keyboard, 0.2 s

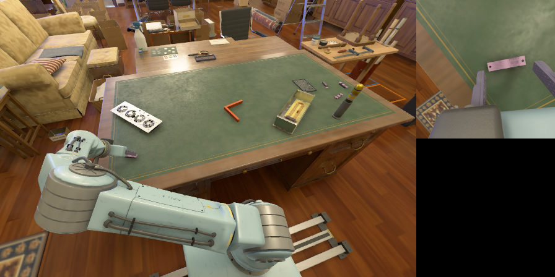R -401 604 435, 8 87 49, 99 -1 -14, 72. Base. Camera 1413, 0 76 65, 100 0 0

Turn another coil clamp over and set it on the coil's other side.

B 0 -2 0.0
